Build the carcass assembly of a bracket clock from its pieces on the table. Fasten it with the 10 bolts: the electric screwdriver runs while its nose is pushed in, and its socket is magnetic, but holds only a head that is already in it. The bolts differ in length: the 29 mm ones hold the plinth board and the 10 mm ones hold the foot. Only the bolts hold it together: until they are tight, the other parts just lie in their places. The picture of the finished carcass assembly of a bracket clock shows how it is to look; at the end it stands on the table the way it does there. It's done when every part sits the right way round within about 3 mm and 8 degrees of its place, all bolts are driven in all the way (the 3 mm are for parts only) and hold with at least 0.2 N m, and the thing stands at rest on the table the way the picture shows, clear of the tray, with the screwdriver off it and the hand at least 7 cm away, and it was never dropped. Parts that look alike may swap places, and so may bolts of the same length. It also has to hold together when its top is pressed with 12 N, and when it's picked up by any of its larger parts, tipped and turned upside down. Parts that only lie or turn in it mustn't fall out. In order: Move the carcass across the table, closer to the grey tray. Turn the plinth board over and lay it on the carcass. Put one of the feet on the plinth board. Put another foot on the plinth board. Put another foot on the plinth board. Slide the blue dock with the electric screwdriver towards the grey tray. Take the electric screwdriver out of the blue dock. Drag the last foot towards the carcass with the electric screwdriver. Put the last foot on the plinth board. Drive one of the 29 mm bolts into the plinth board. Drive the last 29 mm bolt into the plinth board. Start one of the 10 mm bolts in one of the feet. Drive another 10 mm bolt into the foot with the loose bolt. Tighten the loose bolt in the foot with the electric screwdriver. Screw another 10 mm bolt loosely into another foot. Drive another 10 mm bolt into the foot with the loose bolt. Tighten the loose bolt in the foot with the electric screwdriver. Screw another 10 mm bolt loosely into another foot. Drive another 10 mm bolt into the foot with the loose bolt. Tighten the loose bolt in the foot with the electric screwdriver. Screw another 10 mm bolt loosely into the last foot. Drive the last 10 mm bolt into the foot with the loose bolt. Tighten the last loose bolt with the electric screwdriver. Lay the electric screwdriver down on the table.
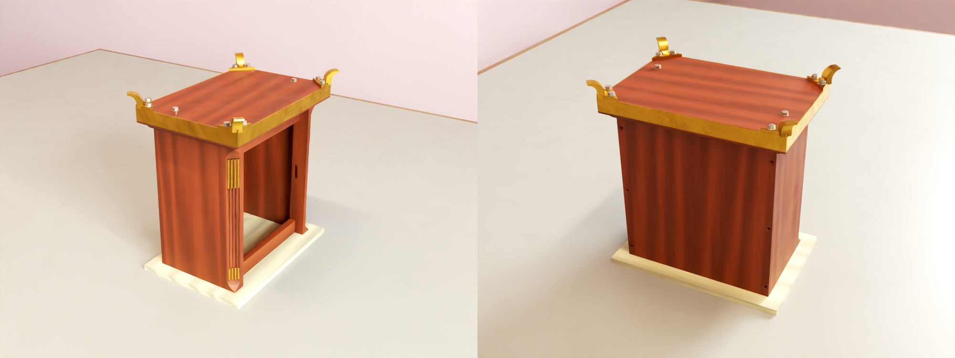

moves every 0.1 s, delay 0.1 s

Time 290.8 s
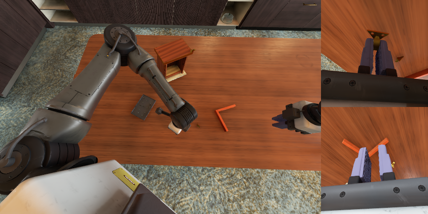C568 R617608275499600500467500406017e621571194 L518635280501600500566499575009e464567335 E535569

L490477545500525500500
L490477544500524500500
L490477544500524500500
L490478544500525500500
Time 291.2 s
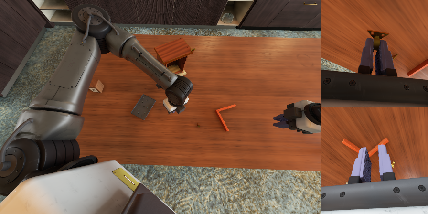C568 R617607275499600500467500406017e621571194 L514624300500600499588500547009e447556339 E535569

L489478543501525500500e470486501
L489478543501525500500
L489478544500524500500
L490478544500524500500
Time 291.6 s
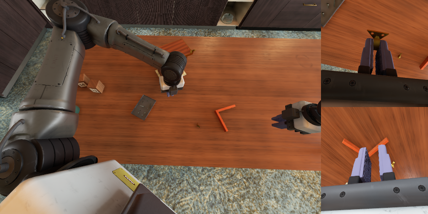C568 R617608275499600500467500406017e621571194 L509617318500600499599500513009e434552339 E535569

L490476544501524500500
L490478544501523500500
L490478545500520500500
L490479543500515500500e490493497
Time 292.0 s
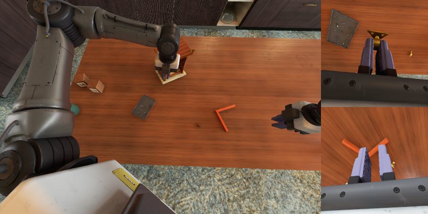C568 R617608275499600500467500406017e621571194 L505607337500600499598500479009e425550339 E535569

L491484536500510501500
L493492528501506500500
L497503516
L499513506
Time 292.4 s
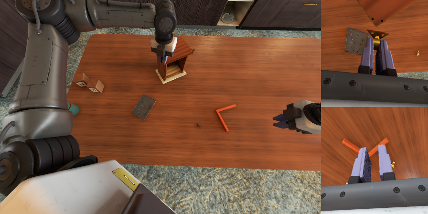C568 R617607275499600500467500406017e621571194 L501600351500600499594500466009e422547338 E535569

L500512500
hold
hold
hold
